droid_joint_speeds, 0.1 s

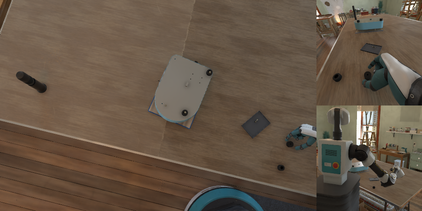R joints 24 36 73 85 -87 -24, 466 -317 31, -33 56 -76, 86 50 0, 25, tips 15 19 125, 15 75 126, 6 44 74, -10 40 66, -21 39 60. Torso joints 319. Base. Camera 577 288 1259, 18 -6 -98, -29 -96 0

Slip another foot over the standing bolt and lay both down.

[0.05, -0.07, -0.17, -0.06, 0.01, -0.13, 0.77, 0.000, 0.033, -0.005, 0.000, -0.023, -0.005, 0.000, 0.000, 0.000, 0.000, 0.000, 0.000, 0.000, 0.000, 0.000, 0.000, 0.000, 0.000, 0.00]
